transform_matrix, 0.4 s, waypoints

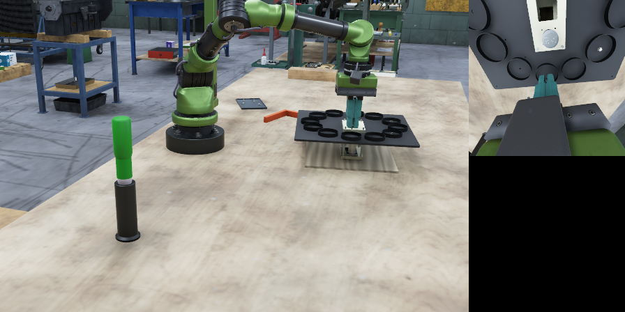R 448 -47 127, 0 0 -100, 97 25 0, 5. Camera 563 -1418 504, -28 90 -33, 95 30 1
matrix: -0.247 0.969 -0.003 0.448 0.969 0.247 -0.001 -0.047 0.000 -0.003 -1.000 0.127; gripper: 0.005

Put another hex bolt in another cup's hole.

matrix: -0.243 0.970 -0.002 0.447 0.970 0.243 -0.001 -0.047 0.000 -0.002 -1.000 0.115; gripper: 0.000
